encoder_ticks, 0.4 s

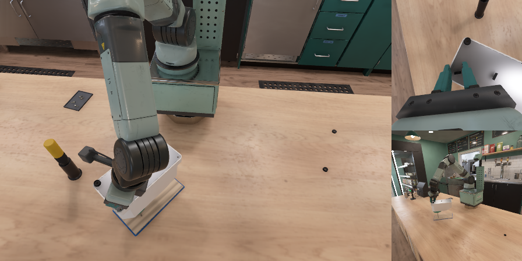R joints 12 43 20 96 -49 57 -52, 515 -112 219, -1 -45 -89, -100 3 0, 28. Camera 726 97 756, -62 -5 -78, -8 100 1
2181,2537,2273,3136,1487,2701,1452,28

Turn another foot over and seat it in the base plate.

2342,2540,2383,3131,1622,2633,1289,28
